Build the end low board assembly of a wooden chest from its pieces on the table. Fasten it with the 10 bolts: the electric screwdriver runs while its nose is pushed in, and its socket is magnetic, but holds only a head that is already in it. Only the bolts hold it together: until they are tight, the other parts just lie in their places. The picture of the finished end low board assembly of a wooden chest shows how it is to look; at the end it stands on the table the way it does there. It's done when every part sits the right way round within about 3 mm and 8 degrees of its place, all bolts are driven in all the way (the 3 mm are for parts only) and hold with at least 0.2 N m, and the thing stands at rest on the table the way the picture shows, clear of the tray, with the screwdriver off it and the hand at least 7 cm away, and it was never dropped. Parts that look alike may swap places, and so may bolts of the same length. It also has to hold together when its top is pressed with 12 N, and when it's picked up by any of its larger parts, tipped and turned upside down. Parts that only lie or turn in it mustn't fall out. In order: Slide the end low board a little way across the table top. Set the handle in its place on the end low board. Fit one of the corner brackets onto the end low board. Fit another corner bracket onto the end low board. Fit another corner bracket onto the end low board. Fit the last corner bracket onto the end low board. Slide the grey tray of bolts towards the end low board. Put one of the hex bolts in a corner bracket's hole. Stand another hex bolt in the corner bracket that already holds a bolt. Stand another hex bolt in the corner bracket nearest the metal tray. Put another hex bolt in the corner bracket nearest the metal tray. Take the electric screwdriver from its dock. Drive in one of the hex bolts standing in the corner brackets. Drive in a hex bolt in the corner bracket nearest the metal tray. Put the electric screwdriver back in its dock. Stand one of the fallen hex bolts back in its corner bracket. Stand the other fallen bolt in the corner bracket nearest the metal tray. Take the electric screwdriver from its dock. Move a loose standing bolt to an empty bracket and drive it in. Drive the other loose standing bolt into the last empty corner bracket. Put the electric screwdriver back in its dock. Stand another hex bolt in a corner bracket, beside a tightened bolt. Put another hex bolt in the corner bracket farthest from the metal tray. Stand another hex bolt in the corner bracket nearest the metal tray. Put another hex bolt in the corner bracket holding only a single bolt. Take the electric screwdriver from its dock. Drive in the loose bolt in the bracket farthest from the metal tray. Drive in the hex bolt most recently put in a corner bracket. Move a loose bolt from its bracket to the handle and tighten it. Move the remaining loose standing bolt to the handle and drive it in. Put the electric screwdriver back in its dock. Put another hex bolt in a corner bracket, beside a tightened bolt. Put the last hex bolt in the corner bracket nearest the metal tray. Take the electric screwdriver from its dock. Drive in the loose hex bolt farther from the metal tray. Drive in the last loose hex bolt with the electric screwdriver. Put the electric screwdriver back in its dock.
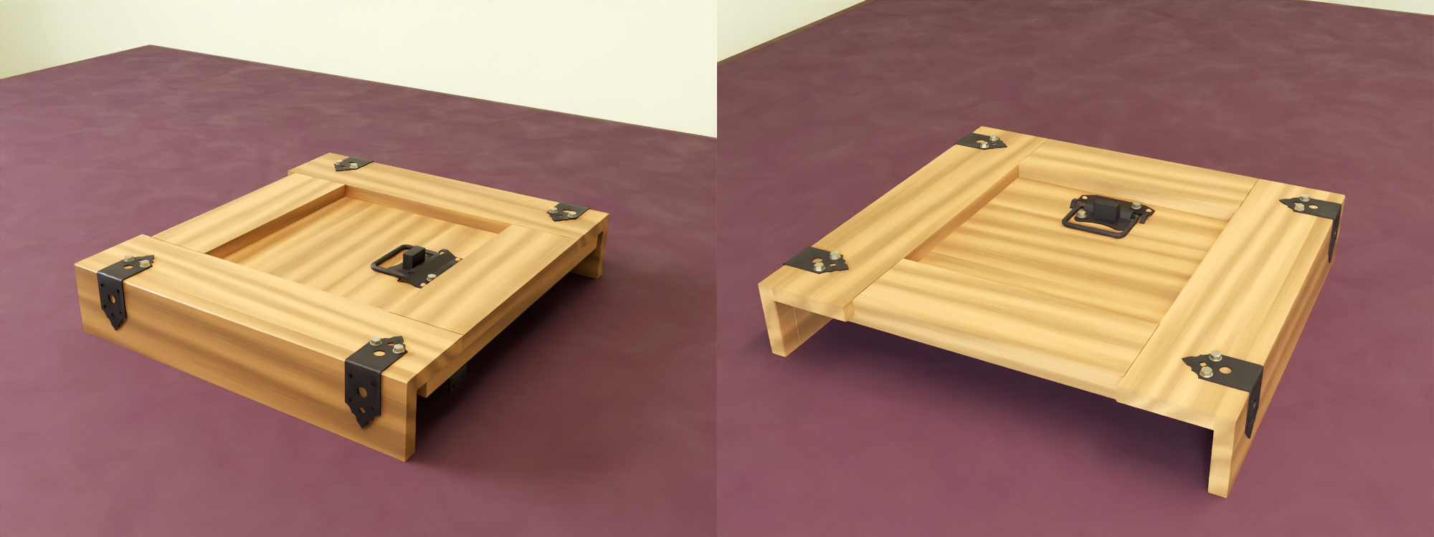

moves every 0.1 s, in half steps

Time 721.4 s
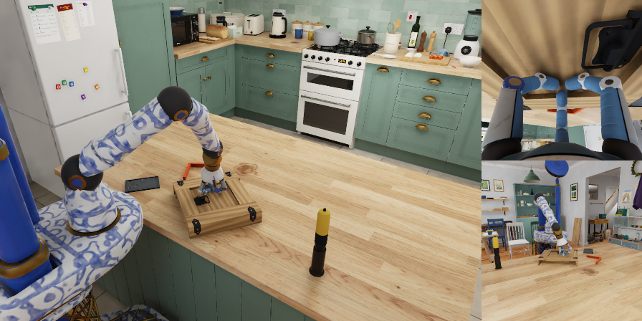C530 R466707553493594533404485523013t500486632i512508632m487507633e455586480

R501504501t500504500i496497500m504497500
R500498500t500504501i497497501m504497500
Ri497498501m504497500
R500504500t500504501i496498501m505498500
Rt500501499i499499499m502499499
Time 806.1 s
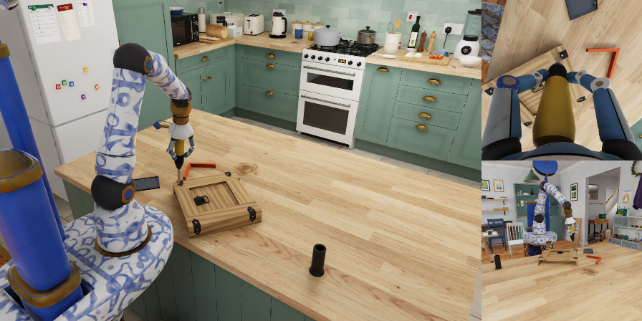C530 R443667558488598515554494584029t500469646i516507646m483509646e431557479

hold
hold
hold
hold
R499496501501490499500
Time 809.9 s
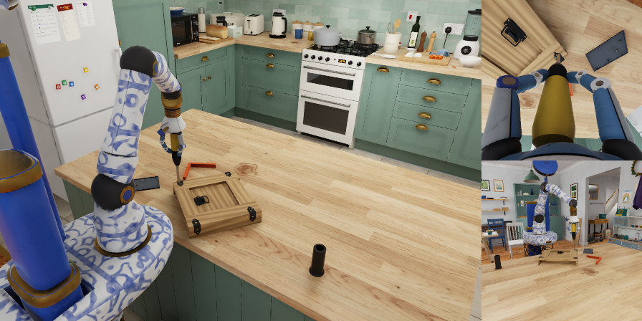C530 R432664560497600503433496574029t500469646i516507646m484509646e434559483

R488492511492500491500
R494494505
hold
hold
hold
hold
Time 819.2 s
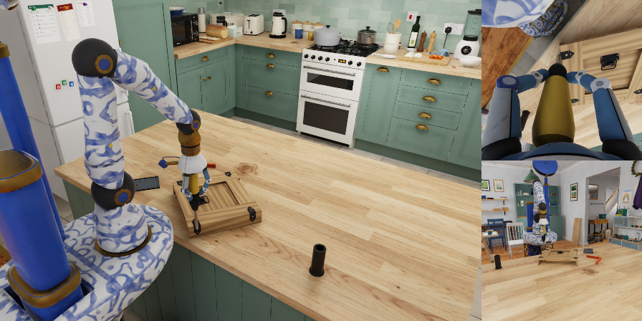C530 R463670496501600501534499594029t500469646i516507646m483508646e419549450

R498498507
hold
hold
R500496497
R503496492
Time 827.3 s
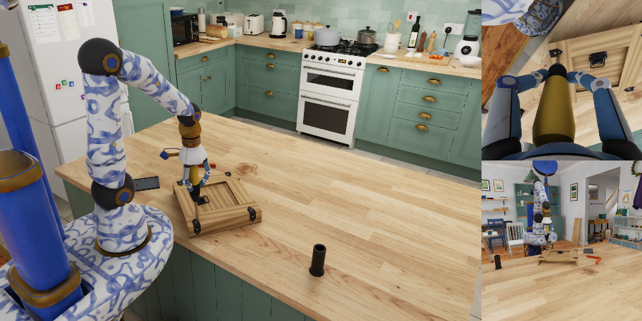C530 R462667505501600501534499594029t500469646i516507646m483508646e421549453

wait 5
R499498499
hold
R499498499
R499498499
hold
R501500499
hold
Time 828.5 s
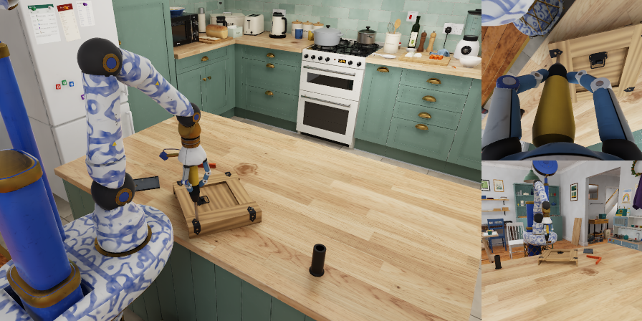C530 R462667505501600501534499594029t500469646i516507646m483508646e421549453

hold
R501500501
R501498501
R500498503
R499498501
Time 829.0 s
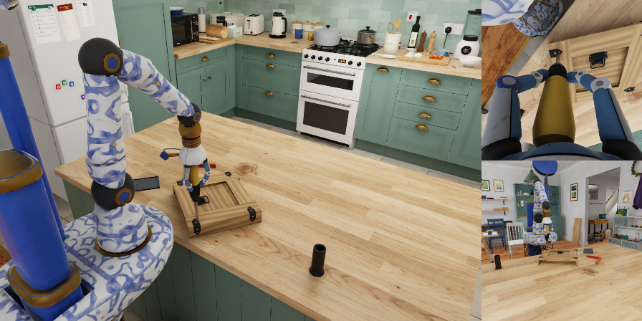C530 R462667505500600501534499594029t500469646i516507646m483508646e421549453

R497498500
hold
R497498497
R499498496
R502498496
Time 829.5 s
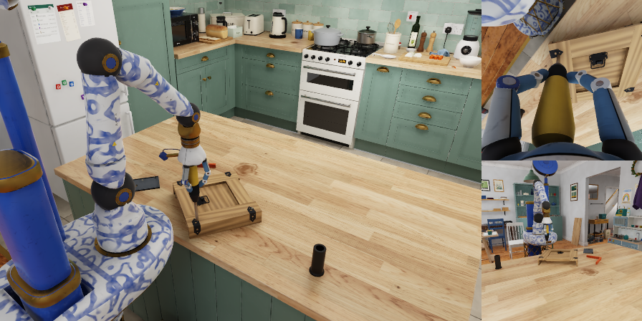C530 R462667504501600501534499594029t500469646i516507646m483508646e421549452

R504498499
hold
R503498503
R501498504
hold
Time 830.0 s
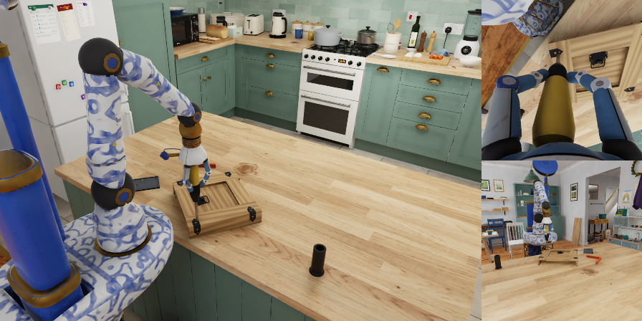C530 R463667505500600501534499594029t500469646i516507646m483508646e421549453

R499498501
R499498499
R499498499
hold
hold
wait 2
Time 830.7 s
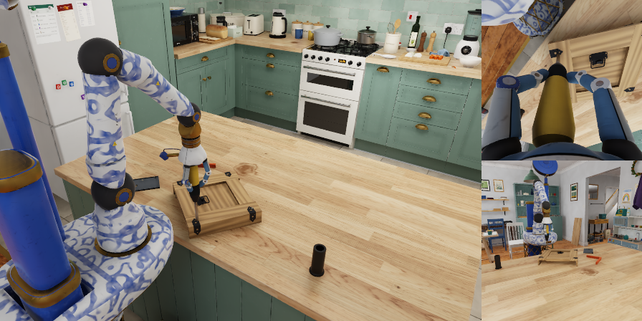C530 R462667505501600501534499594029t500469646i516507646m483508646e421549453

hold
R500500500
R500502500
R500504500
hold
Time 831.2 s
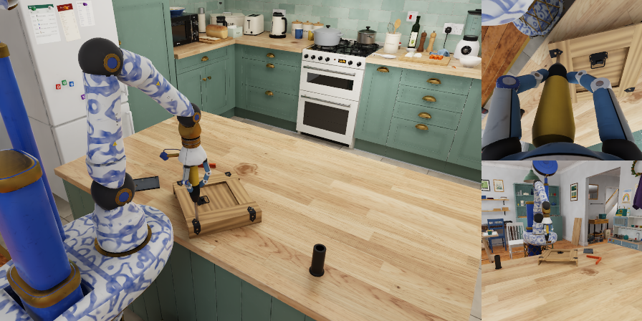C530 R462668505501600501534499594029t500469646i516507646m483508646e421549453

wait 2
R499504501
Ri472478476
hold
R499502499
hold
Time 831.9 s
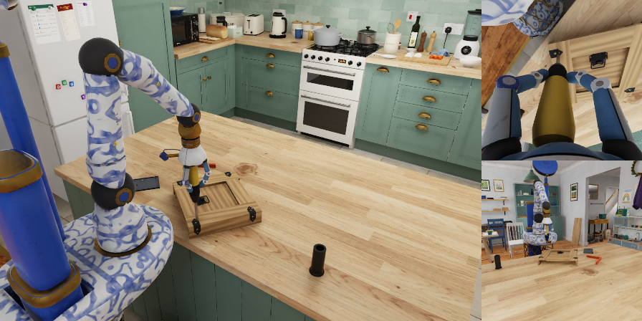C530 R462668505501600500534499594029t500469646i516507646m483508646e421549453

R500504497
R501504499
hold
R503502500
R501504501
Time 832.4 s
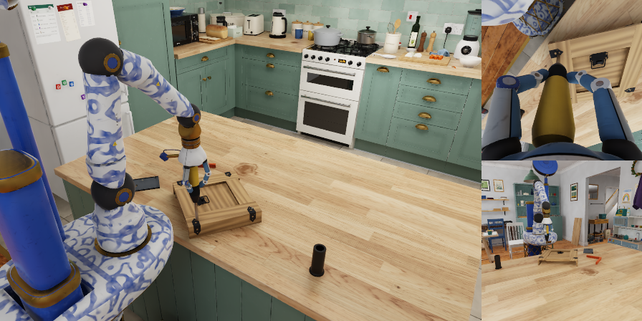C530 R462668505501600501534499594029t500469646i516507646m483508646e421549453

hold
hold
hold
hold
R500504500
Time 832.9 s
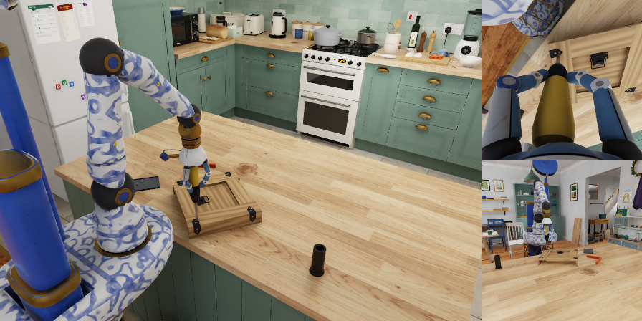C530 R462668505501600500534499594029t500469646i516507646m483508646e422549453

hold
hold
hold
hold
R500504500
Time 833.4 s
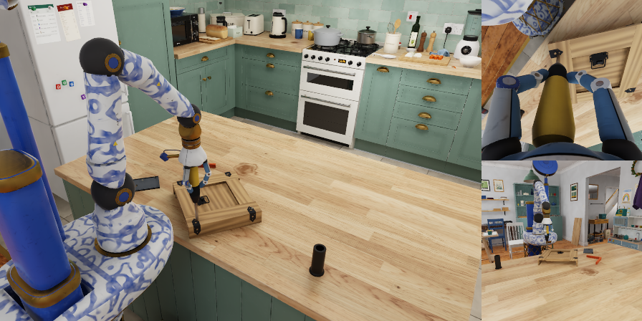C530 R462668505501600500534499594029t500469646i516507646m483508646e422549453

hold
hold
hold
R500504500
hold
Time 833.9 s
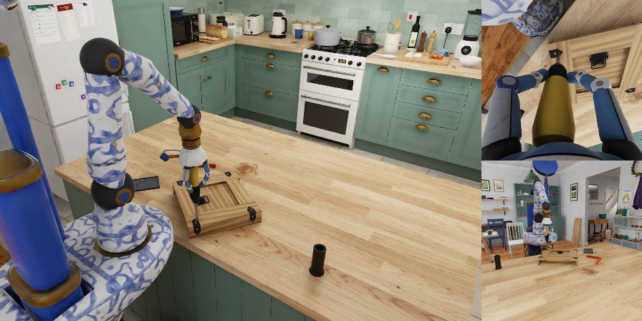C530 R462668505501600501534499594029t500469646i516507646m483508646e422549454

hold
hold
R497504500i467481475m524472476
Ri465485476m520469477
R500504500m519468476
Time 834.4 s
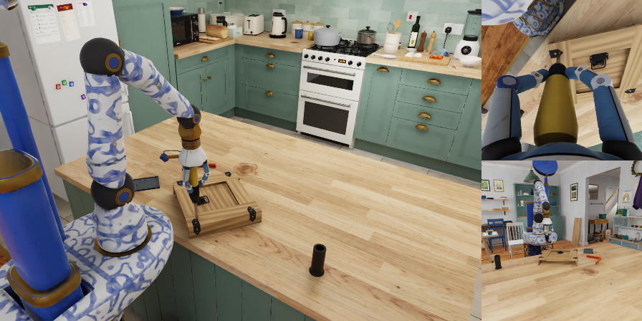C530 R462669505501600500533499594029t500469646i522501646m492513645e422549454

Ri463487476
hold
Rm522468475
Ri468484476m524468474
Ri469484477
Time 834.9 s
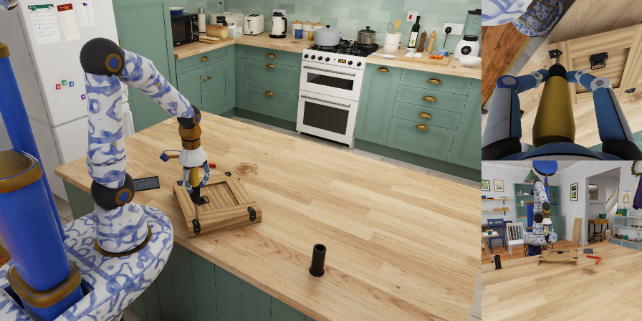C530 R462669505500600501534499594029t500469646i516506646m484510646e422549454

hold
hold
hold
Rm526469473
hold
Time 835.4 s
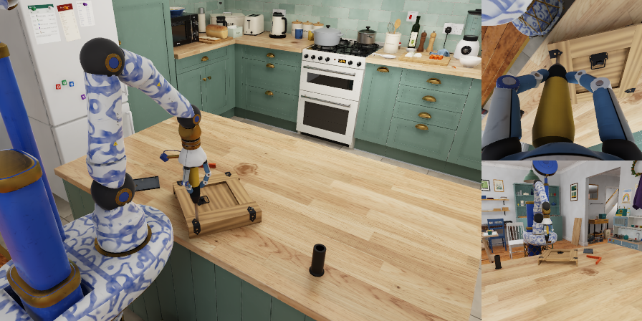C530 R462669505500600501534499594029t500469646i516506646m484510646e422549454

hold
hold
Ri471484478
hold
Rm528469472
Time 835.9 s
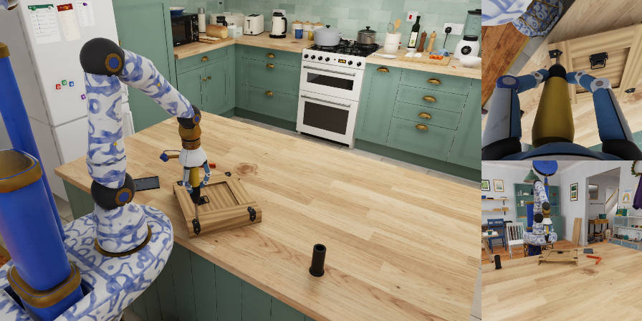C530 R462669505500600501534499594029t500469646i515507646m483509646e422549454

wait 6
Ri471484478
hold
hold
hold
Rm528469471
hold
hold
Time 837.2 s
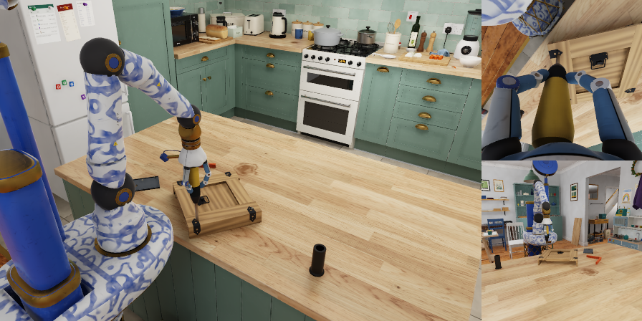C530 R462669505500600501534499594029t500469646i515507646m483509646e422549454

Ri471485479
hold
Rm529469471
Ri472484479
hold
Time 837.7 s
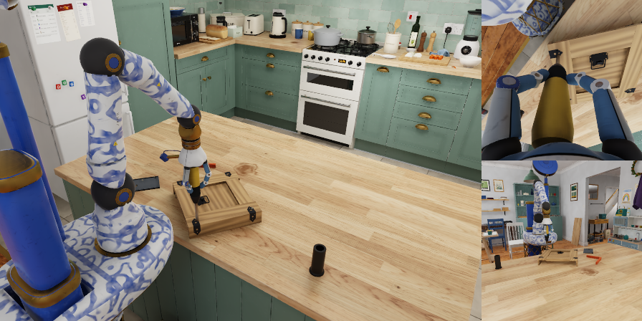C530 R462669505500600501534499594029t500469646i513508645m481508646e422549454

Ri474483479
R501502499m532471471
R501498499i475482480
R501494499
R500492497500500503500
